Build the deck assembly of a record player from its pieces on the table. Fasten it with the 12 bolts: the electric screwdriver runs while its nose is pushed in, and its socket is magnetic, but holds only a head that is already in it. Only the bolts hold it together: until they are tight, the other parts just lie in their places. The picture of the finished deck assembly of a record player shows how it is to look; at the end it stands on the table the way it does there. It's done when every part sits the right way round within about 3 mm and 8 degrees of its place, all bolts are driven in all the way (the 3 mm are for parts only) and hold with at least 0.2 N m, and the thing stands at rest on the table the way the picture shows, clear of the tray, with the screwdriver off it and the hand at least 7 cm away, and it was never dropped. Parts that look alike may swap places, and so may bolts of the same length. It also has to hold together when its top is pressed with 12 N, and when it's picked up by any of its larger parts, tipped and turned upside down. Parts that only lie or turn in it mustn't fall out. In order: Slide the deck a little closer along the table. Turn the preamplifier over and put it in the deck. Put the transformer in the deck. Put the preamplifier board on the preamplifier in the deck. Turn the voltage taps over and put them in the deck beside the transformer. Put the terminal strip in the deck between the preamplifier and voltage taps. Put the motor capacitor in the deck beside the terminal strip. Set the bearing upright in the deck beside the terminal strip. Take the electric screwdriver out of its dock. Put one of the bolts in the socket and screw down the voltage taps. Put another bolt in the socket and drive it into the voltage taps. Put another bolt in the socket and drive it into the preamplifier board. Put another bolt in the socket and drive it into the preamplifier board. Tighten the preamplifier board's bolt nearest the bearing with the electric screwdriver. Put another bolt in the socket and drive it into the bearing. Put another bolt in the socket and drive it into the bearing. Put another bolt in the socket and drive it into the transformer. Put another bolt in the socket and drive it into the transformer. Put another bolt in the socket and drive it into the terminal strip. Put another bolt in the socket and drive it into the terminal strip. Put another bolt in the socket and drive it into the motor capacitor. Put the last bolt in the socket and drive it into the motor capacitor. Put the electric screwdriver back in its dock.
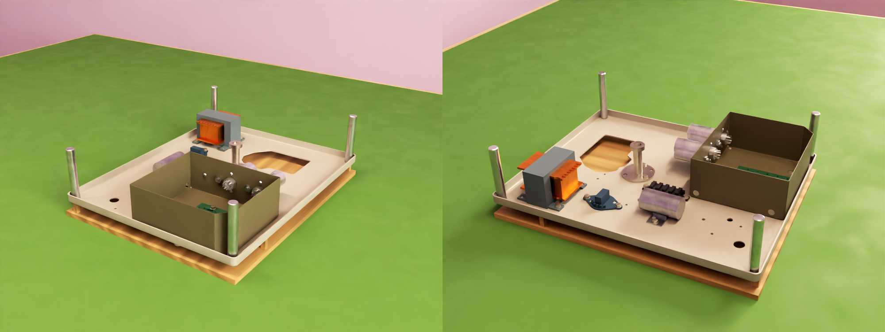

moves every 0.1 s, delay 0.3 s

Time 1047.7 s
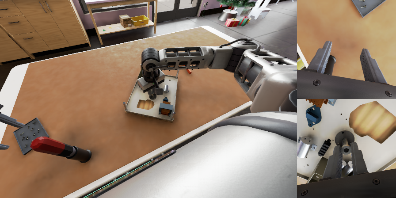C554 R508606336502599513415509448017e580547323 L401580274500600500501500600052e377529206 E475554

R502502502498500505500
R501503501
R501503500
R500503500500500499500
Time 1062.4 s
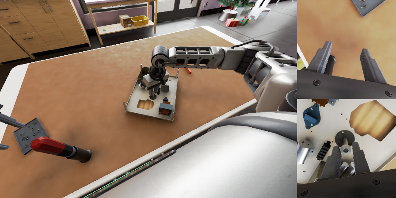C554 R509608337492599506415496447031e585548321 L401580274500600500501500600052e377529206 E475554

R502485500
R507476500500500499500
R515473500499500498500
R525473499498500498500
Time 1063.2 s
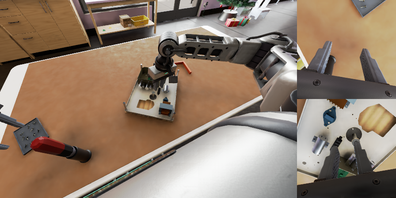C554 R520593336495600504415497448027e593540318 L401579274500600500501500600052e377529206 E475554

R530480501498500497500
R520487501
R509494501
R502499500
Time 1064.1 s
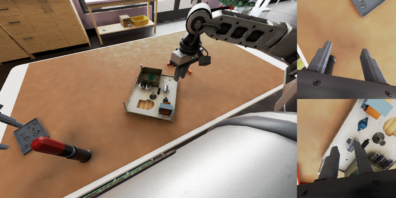C554 R538581337500600500415500448027e605533309 L401580274500600500501500600052e377529206 E475554

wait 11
B492500500
B481500500
R501499499500500500500 B473500500
B477500500
R499500501 B488500502
R496501502500499500500 L498501499 B497500510
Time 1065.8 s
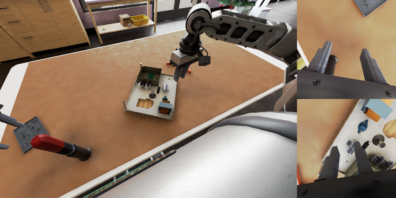C554 R538581337500600500415500448027e605533308 L401580274500600500501500600052e377529204 E475554

R489501503500497500500 L495501492499498500500 B498500524
R482500504500495500500 L492500483500495500500 B494500539
R477499504500494499500 L490500477500494500500 B490500552
R476499504500494499500 L491500477500494500500 B488499562
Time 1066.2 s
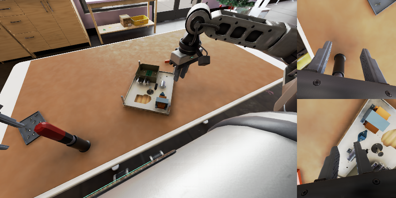C554 R537581337500600500415500447027e602534312 L401579273500600500500500600052e377529202 E475554

R478500504500495500500 L492500480500495500500 B487499569
R483500503500496501500e486499510 L494500484500496500500 B486499573
R488500501500497500500 L496500488500497500500 B486499574
R494499500 B486499571
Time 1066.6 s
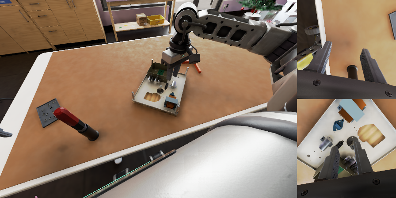C554 R526581339500600499421500439027e595536318 L397580263500600500491500600052e379528193 E475554

R501500500 L501499501e500496501 B488499564
R508500500501502501500 L503500507500502500500 B490500554
R514501499500504501500 L505500513500504500500 B492500542
R519501497500505500500 L506501518499505500500 B495500528
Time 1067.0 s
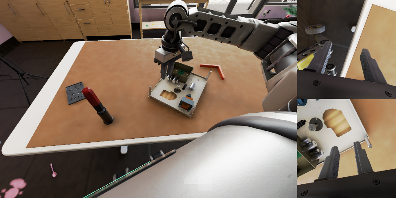C554 R523580339500600499422500437027e592535320 L396579260500600501488499599052e380528190 E475554

R523500496500506500500 L508500522499505500500 B498500514
R525500496500506500500 L510500524500506500500
R522500496500505500500 L509500521500505500500e497498524
R515500496500503500500e512499489 L507500514500504500500
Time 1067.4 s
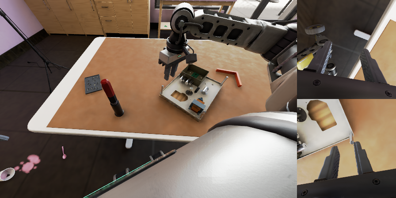C554 R530581339500600500419500442027e599534315 L398580266500600500494500600052e378529198 E475554

R508500498500502500500 L504500507e499498508
L501500502
R500499500
hold
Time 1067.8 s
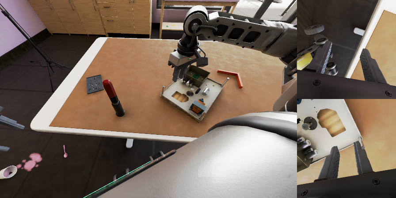C554 R537582337500600500415500447027e605533310 L401580273500600500501500600052e377529206 E475554

hold
hold
hold
hold
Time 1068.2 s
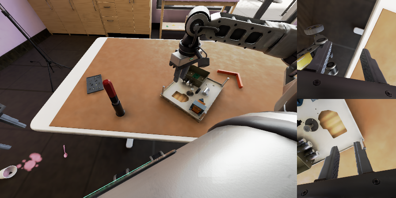C554 R538582337500600500415500447027e605533309 L401581274500600500501500600052e377529206 E475554

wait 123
R499498500500500500505
R494489498
R487478497500500500505
R478467495
R473462494500500500506
R470462492
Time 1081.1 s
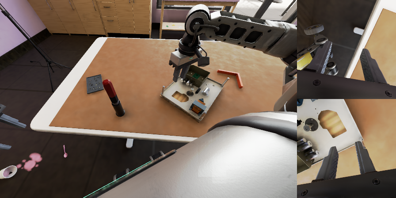C554 R536579336500600500415500447034e603533312 L401581274500600500501500600052e377529206 E475554

R468467490500501500506e469484521
R464474489e468475519
R460480487500500500507e466471516 Le500502500
R456488486e461476515
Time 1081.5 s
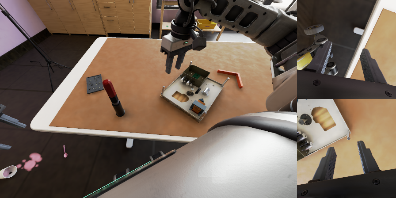C554 R524564333500600500415500447046e591529321 L401581274500600500501500600052e377529206 E475554

R454492485500501500506e458479512 Le500506500
R452495485
R451499485500500501504
R451503486
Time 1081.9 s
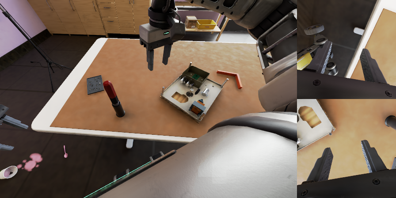C554 R504555327500600500414500448059e575517327 L401580274500600500501500600052e377529206 E475554

R453506486e454495503
R455509486500501500500
R458510488
R465510490
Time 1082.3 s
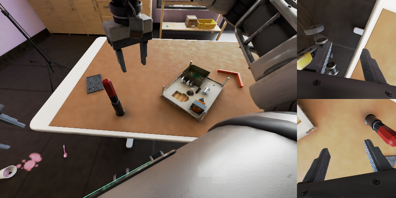C554 R486556322500600500414500448063e554515330 L401580274500600500501500600052e377529206 E475554

R474507492500500501504
R487504496
R496502499
hold
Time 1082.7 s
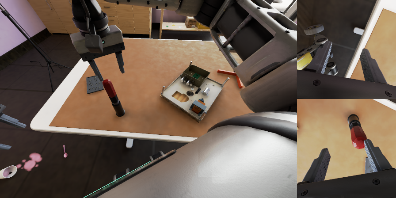C554 R470560317501600500414501449063e539515329 L401581274500600500501500600052e377529206 E475554

hold
hold
hold
R500500500500500500503
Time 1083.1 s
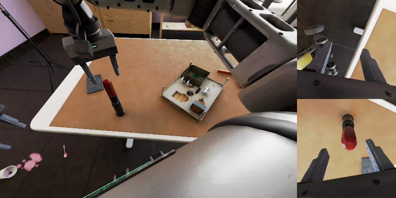C554 R467561316500600500414500449067e538516329 L401581274500600500501500600052e377529206 E475554

hold
R500500500500500500494
hold
hold
hold
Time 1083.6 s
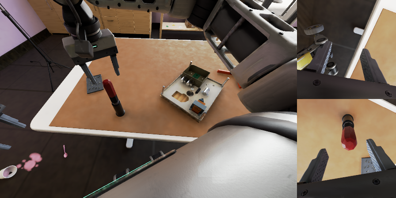C554 R467561316500600500414500449064e538516329 L401581274500600500501500600052e377529206 E475554

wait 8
R500501500500500500491
R499509500500499500500
R498520499500499501496
R499530499
R501536500501500500497
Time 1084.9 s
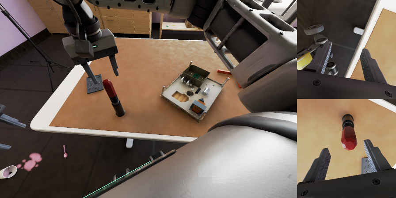C554 R467561316500600500414500449055e538516329 L401581274500600500501500600052e377529206 E475554

R501535501
R499530502500500500496
R498523502
R498516500
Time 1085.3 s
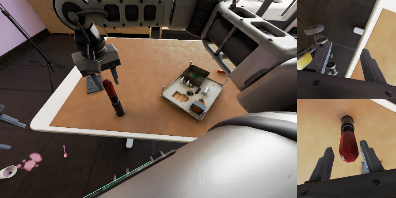C554 R467575316499600501414500448048e538523330 L401581274500600500501500600052e377529206 E475554

R499508500
hold
R500500500
R500500500500500500460
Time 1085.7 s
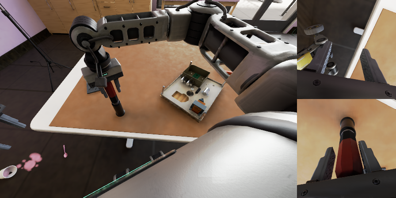C554 R467583317499600501414500448044e538527330 L401581274500600500501500600052e377529206 E475554

R500500500500500500460
R501500501500500500468
hold
hold
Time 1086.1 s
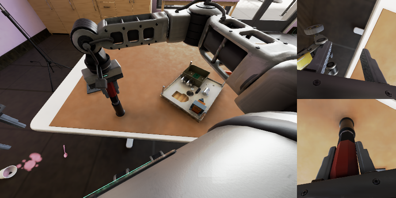C554 R466583316499600500414499448031e538527330 L401581274500600500501500600052e377529206 E475554

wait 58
R502500501
hold
hold
hold
hold
hold
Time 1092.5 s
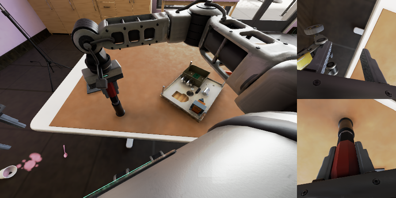C554 R466583316498600500414498448031e538528330 L401581274500600500501500600052e377529206 E475554

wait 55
R502496501
R502484501
R502471501
R501463499
R501461499
R501460500
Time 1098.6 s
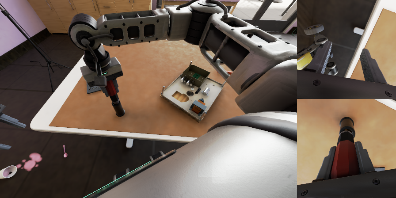C554 R467578317499600501414499448031e538525330 L401581274500600500501500600052e377529206 E475554

R503461501
R508462502
R516464505
R527467509e525479499
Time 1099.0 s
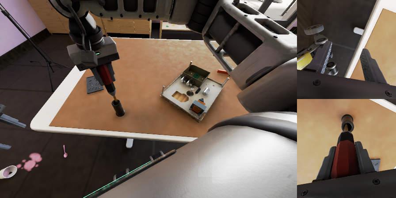C554 R468560317499600501414499448031e538517329 L401581274500600500501500600052e377529206 E475554

R537472511500500499500e537476498
R544478513
R547484514e545491496
R548492515500500499500e548492493
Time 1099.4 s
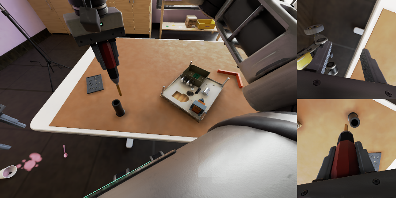C554 R478548320499600501414500448031e549508329 L401581274500600500501500600052e377529206 E475554

R548497516
R548500517e546505491
R549502519500500499500
R549505519
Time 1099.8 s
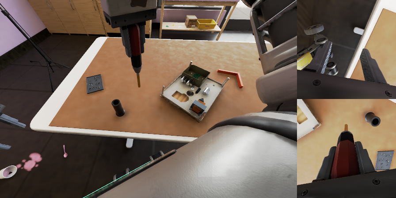C554 R501544327500600501414500448031e569506326 L401581274500600500501500600052e377529206 E475554

R547509518500500499500
R545514518
R540517516
R531515511500500499500
